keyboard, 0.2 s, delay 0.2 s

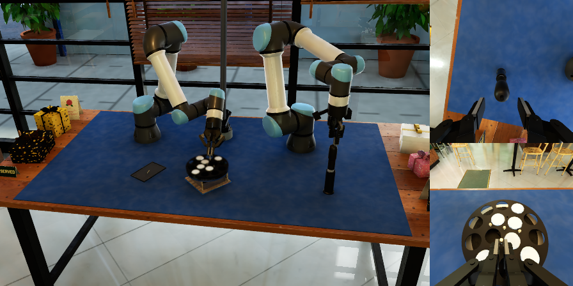R -60 976 1665, -14 70 -70, -98 0 20, 6. L 448 831 1493, -1 100 1, -7 -1 100, 55. Camera 1867, -2 49 87, 100 4 0

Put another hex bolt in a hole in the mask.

R> x6
